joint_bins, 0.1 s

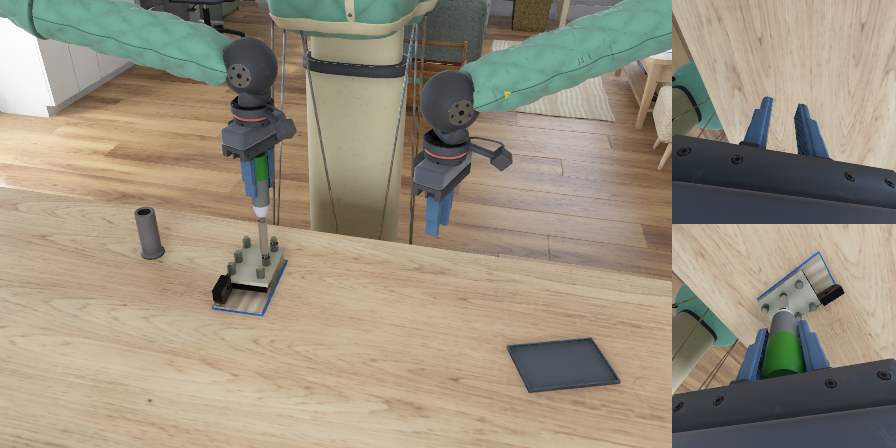R joints 77 33 -102 119 -110 79 20, 578 -14 207, 0 0 -100, 94 -34 0, 31. L joints 75 62 -103 122 69 -72 -45, 589 295 185, 0 0 -100, 94 -34 0, 26. Torso joints 854. Base. Camera 1413 334 721, -81 -21 -55, -24 97 0

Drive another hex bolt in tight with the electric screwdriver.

128 128 128 127 128 128 128 0 128 128 128 128 128 128 128 61 128 128 128 128
